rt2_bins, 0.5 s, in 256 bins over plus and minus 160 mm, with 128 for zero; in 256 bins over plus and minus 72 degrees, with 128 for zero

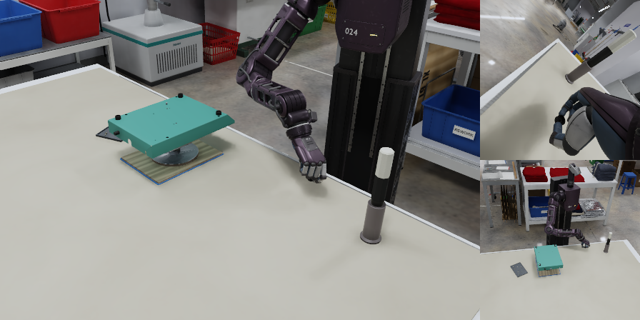R 427 5 40, 7 -3 -100, 43 90 0, 4, tips 14 28 90, 15 52 91, 5 37 56, -9 35 50, -18 34 45. Base. Camera 1391 361 705, -74 -43 -51, -51 86 1

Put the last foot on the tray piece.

0 169 59 161 138 107 97 254 128 128 128 128 128 128 128 128 129 128 128 129 128 128 128 128 128 128
